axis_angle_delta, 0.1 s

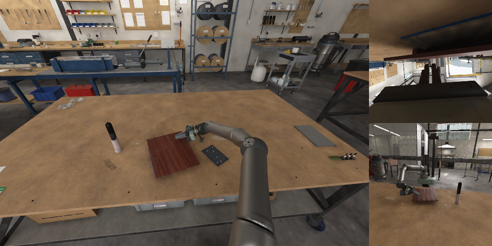R 716 127 824, 7 93 -36, -100 7 0, 6. Base. Camera 19 142 1454, 80 -7 -60, -9 -100 0

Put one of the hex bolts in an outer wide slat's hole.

position: 0.0 0.0 -0.3; rotation: -0.94 0.16 -0.29 0.1; gripper: 0.0
